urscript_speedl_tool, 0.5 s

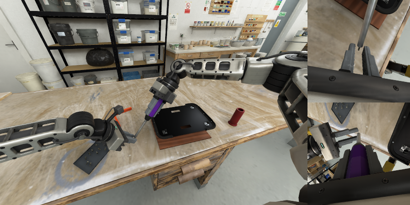R -11 286 333, -54 75 -38, 61 66 43, 29. L -92 380 277, 52 78 36, 58 0 -82, 16. Base. Head -20 35. Camera 480, 0 57 82, 100 0 0

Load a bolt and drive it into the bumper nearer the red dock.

speedl(in_tool([-0.056, 0.032, -0.125, -0.28, -0.01, 0.00]), a=5) # right
rq_move(254) # right
speedl(in_tool([-0.033, -0.008, -0.045, -0.04, -0.04, 0.13]), a=5) # left
rq_move(219) # left
set_base([0.000, 0.000, 0.000])
set_head([0.00, 0.00])
